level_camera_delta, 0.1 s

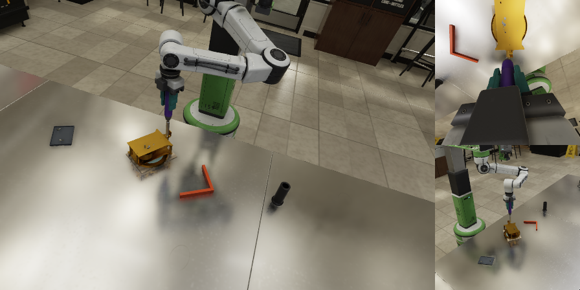R -79 596 823, 0 100 1, -77 0 63, 30. Base. Camera 846, 12 68 73, 99 -17 0

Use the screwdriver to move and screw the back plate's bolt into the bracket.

R500501500500500500471 B500500500
